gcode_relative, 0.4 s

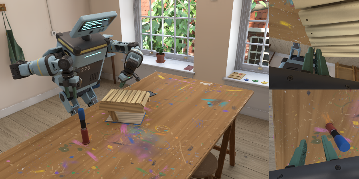R 424 -428 280, 0 0 -100, 91 41 0, 35. L 463 -30 211, -52 0 -85, 1 -100 0, 6. Base. Camera 1550 -1178 868, -59 70 -40, 78 62 -6

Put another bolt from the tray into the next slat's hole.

T2 G91 G1 X-0.1 Y-0.3 Z-3.5 A0.0 B0.0 C0.0 S0.0
